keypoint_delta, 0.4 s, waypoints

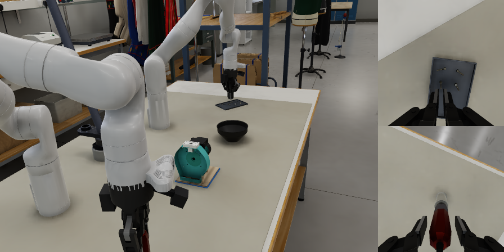R -117 431 473, 0 100 1, -4 1 -100, 52. L 193 551 1689, 0 100 0, 60 0 -80, 8. Camera 605, -2 39 92, 100 6 0

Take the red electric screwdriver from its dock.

R500512500500499500500499500 L500500500502500497497500504
